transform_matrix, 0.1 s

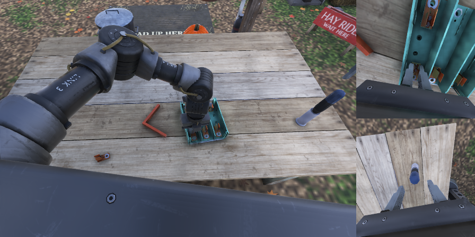R 561 -540 278, 0 0 -100, -96 -29 0, 60. L 437 -19 40, 0 0 -100, 29 -96 0, 13. Base. Head 7 60. Camera 117 8 692, 49 6 -87, 12 -99 0
right matrix: 0.286 -0.958 -0.002 0.561 -0.958 -0.286 0.001 -0.540 -0.001 0.002 -1.000 0.278; gripper: 0.060
left matrix: 0.956 0.293 0.003 0.437 0.293 -0.956 -0.004 -0.019 0.002 0.005 -1.000 0.040; gripper: 0.013
base: 0.000 0.000 0.000
head: 0.122 1.049

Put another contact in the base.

right matrix: 0.286 -0.958 -0.002 0.561 -0.958 -0.286 0.001 -0.539 -0.001 0.001 -1.000 0.279
left matrix: 0.956 0.293 0.004 0.437 0.293 -0.956 -0.005 -0.019 0.003 0.006 -1.000 0.037; gripper: 0.003
